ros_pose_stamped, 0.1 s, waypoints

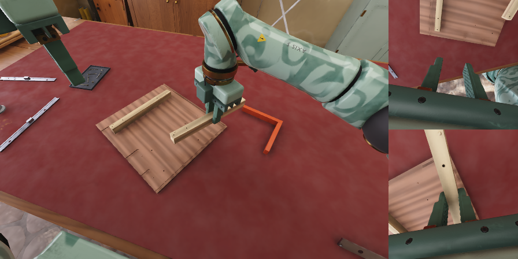R 518 61 856, 0 0 -100, -63 -78 0, 18. L 400 301 1017, 0 0 -100, -49 -87 0, 36. Base. Head 17 53. Camera 220 22 1188, 57 18 -80, 29 -96 0
right_pose: {position: {x: 0.5177, y: 0.0611, z: 0.8557}, orientation: {x: 0.943, y: -0.331, z: -0.002, w: 0.001}}
right_gripper: {position: 0.0180}
left_pose: {position: {x: 0.4003, y: 0.3009, z: 1.0171}, orientation: {x: 0.967, y: -0.255, z: 0.002, w: 0.001}}
left_gripper: {position: 0.0361}
base: {forward: 0.0000, left: 0.0000, turn_left: 0.000}
head: {pan: 0.298, tilt: 0.925}

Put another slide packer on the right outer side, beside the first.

right_pose: {position: {x: 0.5176, y: 0.0611, z: 0.8559}, orientation: {x: 0.943, y: -0.331, z: -0.002, w: 0.001}}
right_gripper: {position: 0.0000}
left_pose: {position: {x: 0.4007, y: 0.3006, z: 1.0169}, orientation: {x: 0.967, y: -0.255, z: 0.002, w: 0.000}}
base: {forward: 0.0000, left: 0.0000, turn_left: 0.013}
head: {pan: 0.287, tilt: 0.932}
